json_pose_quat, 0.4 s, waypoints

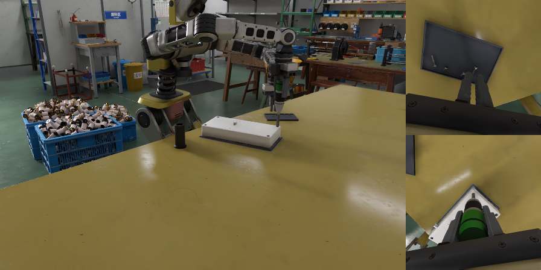R 558 -80 189, 0 0 -100, 87 -50 0, 36. L 436 187 39, 0 -1 -100, -79 -61 0, 10. Base. Camera 976 -1280 490, -51 78 -36, 84 54 0
{"right": {"position": [0.558, -0.080, 0.189], "rotation": [0.000, 0.866, 0.501, 0.001], "gripper": 0.036}, "left": {"position": [0.436, 0.187, 0.039], "rotation": [0.002, 0.899, -0.439, 0.002], "gripper": 0.010}, "base": [0.000, 0.000, 0.000]}

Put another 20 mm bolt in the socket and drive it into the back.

{"right": {"position": [0.558, -0.080, 0.184], "rotation": [0.002, 0.865, 0.501, 0.002], "gripper": 0.027}, "left": {"position": [0.436, 0.187, 0.040]}}
